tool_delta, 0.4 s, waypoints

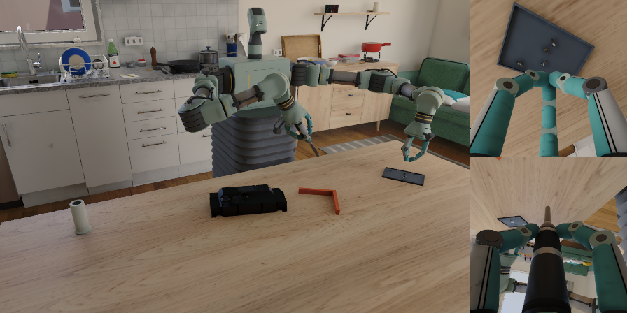R 254 429 1140, 52 82 24, -21 -15 97, 24, tips 0 -21 146, 17 8 145, -17 8 145. L 680 551 1201, -19 98 -9, -88 -21 -42, 0, tips 0 9 145, 6 -3 144, -5 -2 144. Base. Camera 625, 0 41 91, 100 1 0

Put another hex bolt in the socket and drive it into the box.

R500500499500500500485t500522488i477484483m522481484 L500503558500500500506t500502502i503497503m496497503 B500500500
